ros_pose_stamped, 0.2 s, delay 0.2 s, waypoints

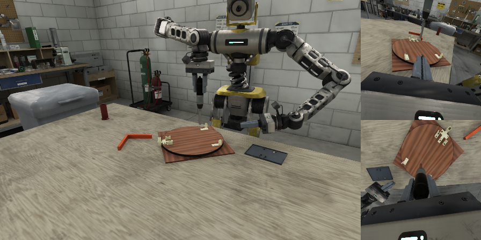R 458 -48 258, 0 0 -100, 0 -100 0, 31. L 392 131 99, 31 -94 -15, -95 -31 0, 2. Base. Camera 1280 328 481, -80 -47 -37, -49 87 -4
right_pose: {position: {x: 0.4582, y: -0.0482, z: 0.2582}, orientation: {x: -1.000, y: -0.001, z: -0.002, w: 0.002}}
right_gripper: {position: 0.0307}
left_pose: {position: {x: 0.3916, y: 0.1307, z: 0.0988}, orientation: {x: 0.614, y: -0.444, z: 0.529, w: 0.383}}
left_gripper: {position: 0.0016}
base: {forward: 0.0000, left: 0.0000, turn_left: 0.000}

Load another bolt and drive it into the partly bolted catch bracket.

right_pose: {position: {x: 0.4287, y: 0.0304, z: 0.2810}, orientation: {x: -1.000, y: -0.001, z: -0.002, w: 0.002}}
right_gripper: {position: 0.0207}
left_pose: {position: {x: 0.3911, y: 0.1310, z: 0.0995}, orientation: {x: 0.615, y: -0.444, z: 0.527, w: 0.384}}
left_gripper: {position: 0.0000}
